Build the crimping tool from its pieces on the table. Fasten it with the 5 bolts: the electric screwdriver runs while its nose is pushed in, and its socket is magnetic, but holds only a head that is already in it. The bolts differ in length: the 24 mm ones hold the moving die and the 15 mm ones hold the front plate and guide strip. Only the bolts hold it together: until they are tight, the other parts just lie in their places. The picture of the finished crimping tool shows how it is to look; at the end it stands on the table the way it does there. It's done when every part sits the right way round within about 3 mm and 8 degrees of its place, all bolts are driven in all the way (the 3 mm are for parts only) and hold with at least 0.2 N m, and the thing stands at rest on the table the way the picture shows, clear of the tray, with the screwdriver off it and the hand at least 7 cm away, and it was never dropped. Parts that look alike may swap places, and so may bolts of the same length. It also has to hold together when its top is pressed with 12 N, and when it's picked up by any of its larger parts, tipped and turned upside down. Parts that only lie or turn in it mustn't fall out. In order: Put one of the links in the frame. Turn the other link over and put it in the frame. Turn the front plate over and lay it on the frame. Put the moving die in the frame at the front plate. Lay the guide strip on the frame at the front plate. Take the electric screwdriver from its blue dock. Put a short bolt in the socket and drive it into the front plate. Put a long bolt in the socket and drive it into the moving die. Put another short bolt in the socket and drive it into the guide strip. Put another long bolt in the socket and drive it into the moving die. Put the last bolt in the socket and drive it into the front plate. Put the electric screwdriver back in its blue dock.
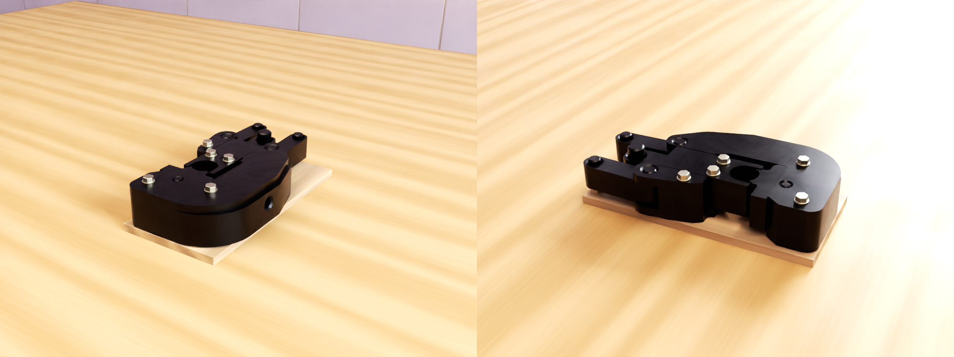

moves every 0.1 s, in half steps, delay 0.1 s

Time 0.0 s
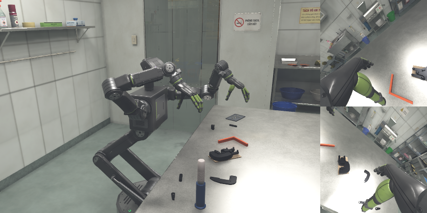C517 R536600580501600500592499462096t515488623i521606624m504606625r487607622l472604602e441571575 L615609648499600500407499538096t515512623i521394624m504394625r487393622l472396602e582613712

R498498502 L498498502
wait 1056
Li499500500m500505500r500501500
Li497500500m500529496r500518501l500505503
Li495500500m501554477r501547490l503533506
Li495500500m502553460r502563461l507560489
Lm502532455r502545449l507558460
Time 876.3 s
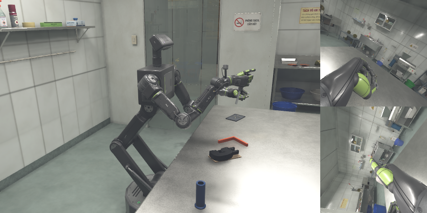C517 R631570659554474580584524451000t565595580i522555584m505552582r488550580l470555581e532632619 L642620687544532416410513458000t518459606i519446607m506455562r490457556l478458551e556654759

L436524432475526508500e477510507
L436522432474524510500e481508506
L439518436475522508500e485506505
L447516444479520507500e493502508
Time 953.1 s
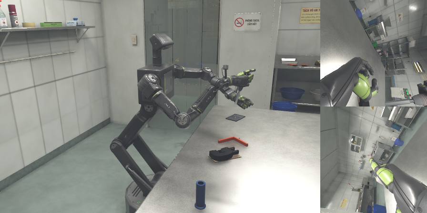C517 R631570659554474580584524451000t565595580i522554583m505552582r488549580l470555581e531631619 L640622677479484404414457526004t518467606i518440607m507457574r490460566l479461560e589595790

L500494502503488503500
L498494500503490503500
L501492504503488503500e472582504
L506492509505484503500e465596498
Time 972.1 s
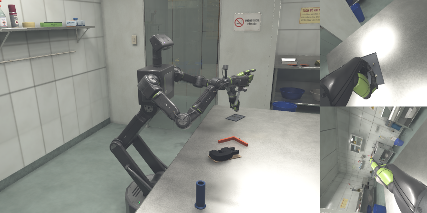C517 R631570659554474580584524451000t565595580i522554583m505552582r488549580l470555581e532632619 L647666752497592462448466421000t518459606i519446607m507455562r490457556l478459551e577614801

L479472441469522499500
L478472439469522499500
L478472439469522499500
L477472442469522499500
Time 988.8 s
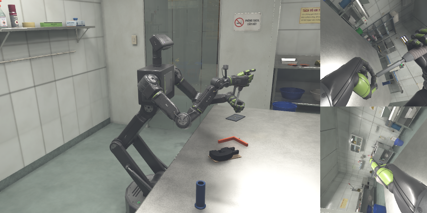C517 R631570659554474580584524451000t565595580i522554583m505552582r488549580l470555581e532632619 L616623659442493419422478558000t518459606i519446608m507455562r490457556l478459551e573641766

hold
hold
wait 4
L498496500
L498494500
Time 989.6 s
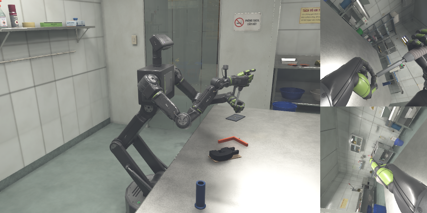C517 R631570659554473580584524451000t565595580i522554583m505552582r488549580l470555581e532632620 L616623659442493419421478558000t518459606i519446608m507455562r490457556l478459551e573641766

L498494500502494498500
L496494501501486496500
L496496501503482495500
L496496501503480495500
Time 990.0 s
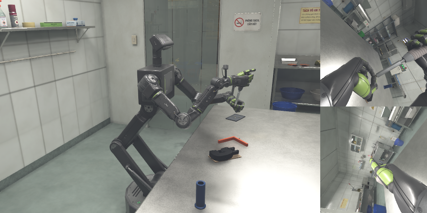C517 R631570659554474580584524451000t565595580i522554583m505552582r488549580l470555581e532632619 L616623659448495415417479552000t518459606i519446608m507455562r490457556l478459551e572641768

L496496501503480495500
L496498501503480493500
L496496501501480494500
L496496501501480496500
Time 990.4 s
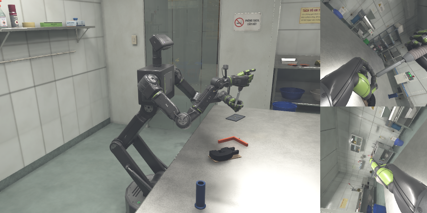C517 R631570659554474580584524451000t565595580i522554583m505552582r488549580l470555581e532632619 L616623659463499407409482537000t518459606i519446608m507455562r490457556l478459551e570642772

L496496499503480495500
L496496499503480495500
L496496501501486496500
hold
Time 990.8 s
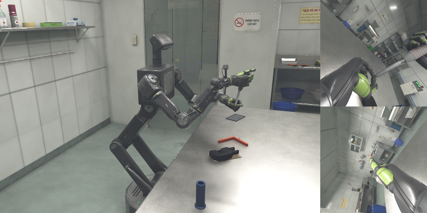C517 R631570659554474580584524451000t565595580i522554583m505552582r488549580l470555581e532632619 L616623658475502403404484525000t518459606i519446608m507455562r490457556l478459551e566646771

Li503514488e504498501
hold
hold
hold
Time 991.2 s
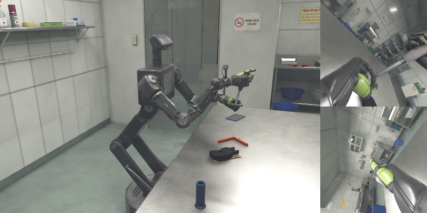C517 R631570659554474580584524451000t565595580i522554583m505552582r488549580l470555581e532632619 L616623659476502403404485524000t518459606i519446608m507455562r490457556l478459551e565647770

hold
hold
hold
hold
hold
hold
Lt502489495
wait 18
L498498498
L497498497
L497498497502492498500
L498498498503484495500
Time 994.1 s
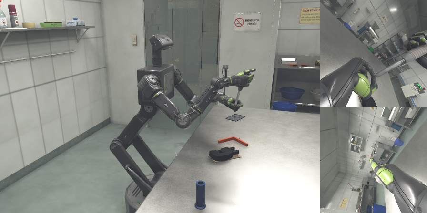C517 R631570659554474580584524451000t565595580i522554583m505552582r488549580l470555581e532632619 L616623658476502403404485523000t518459606i519446608m507455562r490457556l478459551e565647770

L498498498503482495500
L496498499503480495500
L496498499503480495500
L496498499503480495500e466520469
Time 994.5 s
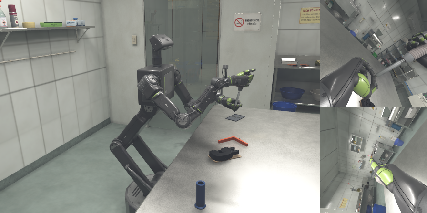C517 R631570659554474580584524451000t565595580i522554583m505552582r488549580l470555581e532632619 L617623658492505400401488507000t518459606i519446608m507455562r490457556l478459551e556654762

L498498500503480493500e474512477
L496498501503480493500e477510480
L494498501503480495500e477510480
L494498501501480496500e480510482
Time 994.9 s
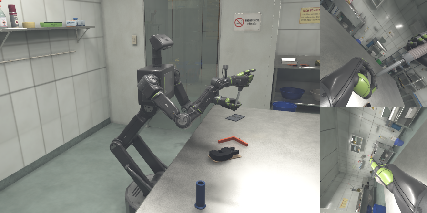C517 R631570659554474580584524451000t565595580i522554583m505552582r488549580l470555581e532632619 L617623658507507401401492492000t518459606i519446608m507455562r490457556l478459551e550657757

hold
L496496501500496498500t502490495
L498496502
hold
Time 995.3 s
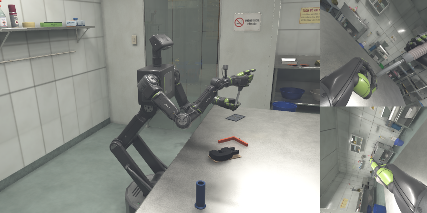C517 R631570659554474580584524451000t565595580i522554583m505552582r488549580l470555581e532632619 L617623658513507401401494487000t518459606i519446608m507455562r490457556l478459551e548658756

hold
hold
hold
hold
hold
hold
hold
L498498500
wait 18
L498500502e508498507
hold
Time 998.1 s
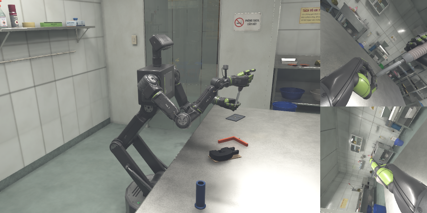C517 R631570659554474580584524451000t565595580i522554583m505552582r488549580l470555581e532632619 L617623658513507401401494487000t518459606i519446608m507455562r490457556l478459551e549658757

hold
hold
hold
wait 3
Le508496507
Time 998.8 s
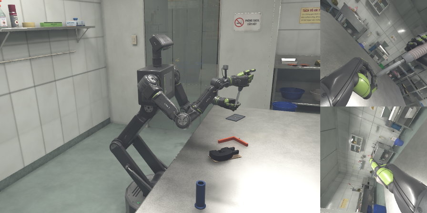C517 R631570659554473580584524451000t565595580i522554583m505552582r488549580l470555581e532632619 L617623658513507401401494487000t518459606i519447608m507455562r490457556l478459551e549658757

L498496502
L498494502500508502500
L498494500499516504500e541478536
L500496500497520505500
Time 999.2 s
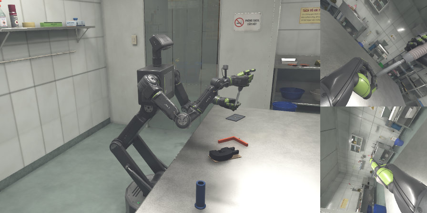C517 R631570659554473580584524451000t565595580i522554583m505552582r488549580l470555581e532632619 L617622658507507400401492493000t518459606i519447608m507455562r490457556l478459551e554655761

L500498502497520505500
L498498502497520505500
L498498502497520505500
L498498500497520505500
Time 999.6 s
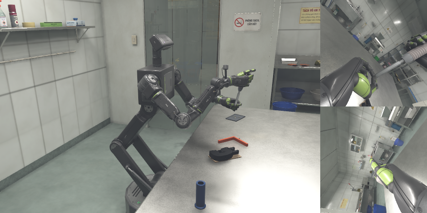C517 R631570659554474580584524451000t565595580i522554583m505552582r488549580l470555581e532632619 L617622658492504400401489508000t518459606i519447608m507455562r490457556l478459551e563649769

L500498500499520504500
L500498500499520506500
L498496502499518504500
L498496502498512502500
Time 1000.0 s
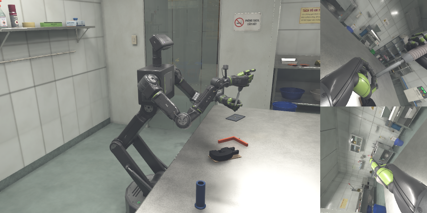C517 R631570659554474580584524451000t565595580i522554583m505552582r488549580l470555581e532632619 L616622658479503402403485520000t519459606i519447607m507455562r490457556l478459551e570642775

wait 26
Lt501489495
hold
hold
hold
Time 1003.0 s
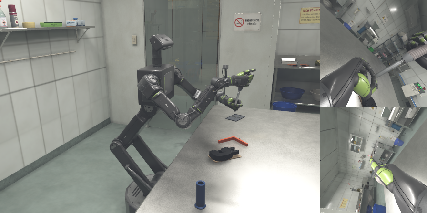C517 R631570659554474580584524451000t565595580i522554583m505552582r488549580l470555581e532632619 L616622658476502403404485524000t519459606i519447607m507455562r490457556l478459551e573638777

hold
L498500500
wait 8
L496496501
L496496499498506502500
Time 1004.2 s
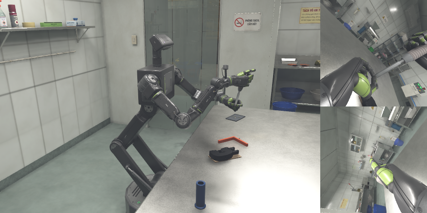C517 R631570659554474580584524451000t565595580i522554583m505552582r488549580l470555581e532632620 L616622658476502403404485524000t519459606i519447607m507455562r490457556l478459551e573638777

L497496497498514502500
L498496498499516504500
L496494499497518505500
L496496499497516503500
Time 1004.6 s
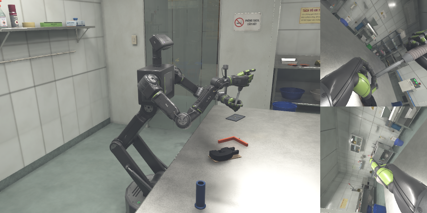C517 R631570659554474580584524451000t565595580i522554583m505552582r488549580l470555581e532632619 L616622658468501405407483531000t519459606i519447607m507455562r490457556l478459551e578631780

L506498501500510502500t501489494e525456501
L504498501501510504500t501487491i502510494e484536485
Rr500499499 L496496501499514504500
L496498501497516505500t501489493i502510494
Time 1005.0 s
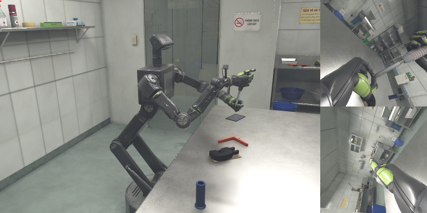C517 R631570659554474580584523451000t565595580i522554583m505552582r488549580l470555581e532632619 L616622658458498409411480542000t518458605i519449606m507455562r490457556l478459551e582626780

L498496498497518505500t501491495i502508496m500500501
L498498498497518505500t500494496i501506497r500500501l501500501
L498498498497520505500i501505498m500501503r500501501
L498498498498516502500t500493496i501506497r500501502l501501502
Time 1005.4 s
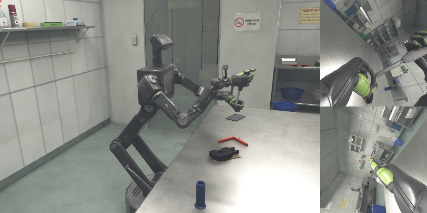C517 R631570659554474580584523451000t565595580i522554583m505552582r488549579l470555581e532632619 L616622659447495416418478553000t518458606i519449606m507455563r490457557l478459552e580631774

Lt500495497i501504498
Lt500497498i501502499m500500503r500501502l500501502
Lr500501502l500500502
Lm499500503r500501503l500500502
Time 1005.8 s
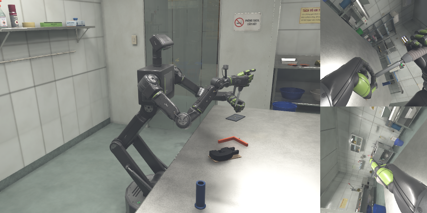C517 R631570659554474580584523451000t565595580i522554583m505552582r488549579l470555581e532632619 L616622659442494419421478558000t519458606i520449607m507456567r490458559l479460554e580632773

hold
Lm500501502l500501501
hold
Lm500500501
hold
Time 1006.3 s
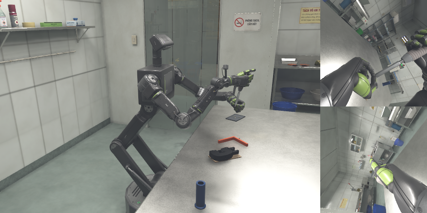C517 R631570659554474580584524451000t565595580i522554583m505552582r488549579l470555581e532632619 L616622659442494419421478558000t519458606i520449607m506456570r490459562l478461556e580632773

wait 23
L496498501
L496500501
hold
Rr500499499
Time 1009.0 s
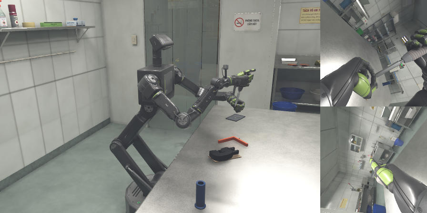C517 R631570659554474580584524451000t565595580i522554583m505552582r488549579l470555581e532632619 L616622659442494419421478558000t519458606i520449607m506456570r490459562l478461556e580632773

hold
hold
Rr500500498
hold
